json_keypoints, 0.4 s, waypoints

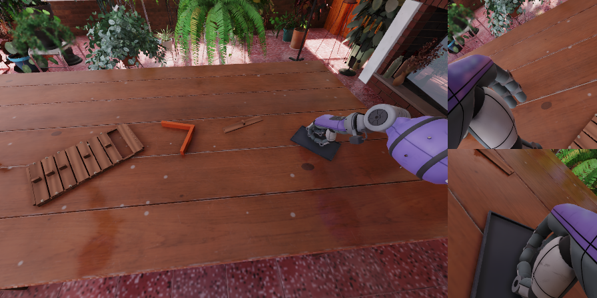R 587 -373 -1, 8 4 -100, 89 44 9, 0, tips 18 40 105, 19 53 107, 6 45 62, -10 43 56. L 575 539 247, -2 -5 -100, -96 -27 4, 58, tips 15 -10 124, 21 -83 125, 4 -83 125, -12 -84 122. Base. Head -5 50. Camera 183 -7 473, 64 -6 -77, -9 -100 0
{"right": {"points": [577.0, -377.8, 118.2, 577.7, -377.5, -2.2, 595.6, -368.6, -0.4], "thumb": [17.7, 40.1, 105.0], "index": [19.0, 53.4, 106.8], "middle": [6.2, 44.9, 62.5], "ring": [-10.0, 42.8, 55.6]}, "left": {"points": [578.1, 544.1, 366.4, 537.8, 528.3, 247.9, 612.5, 548.9, 245.2], "thumb": [15.0, -10.2, 123.9], "index": [20.7, -82.7, 125.2], "middle": [3.5, -82.8, 124.7], "ring": [-12.5, -83.6, 121.8]}, "base": [0.0, 0.0, 0.000], "head": [-0.090, 0.874]}

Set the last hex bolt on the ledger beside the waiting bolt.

{"right": {"points": [579.2, -375.0, 146.5, 580.0, -374.6, 26.1, 597.9, -365.9, 27.9], "thumb": [17.8, 43.3, 103.7], "index": [19.1, 50.7, 105.4], "middle": [6.2, 44.9, 62.4], "ring": [-10.7, 42.4, 56.0]}, "left": {"points": [578.2, 544.1, 366.3, 537.8, 528.3, 247.9, 612.7, 548.9, 245.1], "thumb": [14.8, -10.0, 123.9], "index": [20.7, -82.9, 125.2], "ring": [-12.4, -84.3, 121.8]}, "base": [0.0, 0.1, 0.000], "head": [-0.089, 0.874]}
